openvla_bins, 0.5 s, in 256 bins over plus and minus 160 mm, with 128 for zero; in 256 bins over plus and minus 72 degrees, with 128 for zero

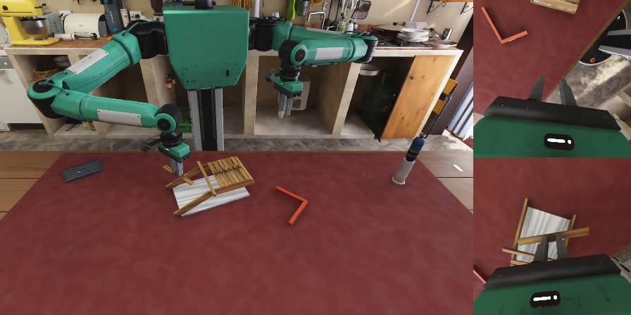R -210 47 886, -1 80 60, -78 -38 50, 17. L 181 -180 948, -1 80 60, -42 -55 73, 32. Base. Camera 700, 1 -80 -60

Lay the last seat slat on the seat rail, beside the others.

201 115 143 128 160 151 19 129 128 128 128 128 128 73 128 128 128
